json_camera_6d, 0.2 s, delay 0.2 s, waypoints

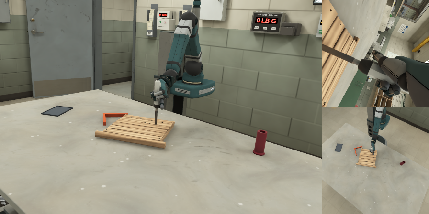R -66 -33 1279, -83 43 -35, 46 19 -87, 0, tips 65 96 79, 21 32 68, 4 34 61. Base. Camera 501, 6 -95 -29
{"arm": {"position": [-0.066, -0.033, 1.279], "rotation": [0.305, 0.886, 0.351, 0.460, 0.186, -0.868], "gripper": 0.000, "thumb": [0.065, 0.096, 0.079], "index": [0.021, 0.032, 0.068], "middle": [0.004, 0.034, 0.061]}, "base": [0.000, 0.000, 0.000]}

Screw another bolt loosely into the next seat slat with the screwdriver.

{"arm": {"position": [-0.067, -0.033, 1.279], "rotation": [0.306, 0.885, 0.351, 0.460, 0.185, -0.868], "gripper": 0.000, "thumb": [0.064, 0.095, 0.079], "index": [0.022, 0.034, 0.064], "middle": [0.005, 0.038, 0.054]}, "base": [0.000, 0.000, 0.001]}
